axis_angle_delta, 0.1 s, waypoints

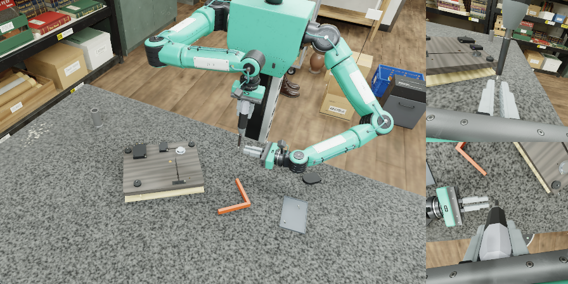R 487 60 1056, 1 0 -100, 9 -100 0, 32. L 491 98 881, 0 -99 -14, -100 0 2, 9. Base. Camera 1359 272 1751, -67 -25 -69, -40 91 6

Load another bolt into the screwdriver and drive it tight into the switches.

right position: 3.0 -1.9 0.0; rotation: -0.59 -0.81 0.00 0.3; gripper: 2.2
left position: -0.1 7.6 3.0; rotation: 0.97 0.08 -0.21 0.5; gripper: 1.0
base: 0.0 0.1 0.0
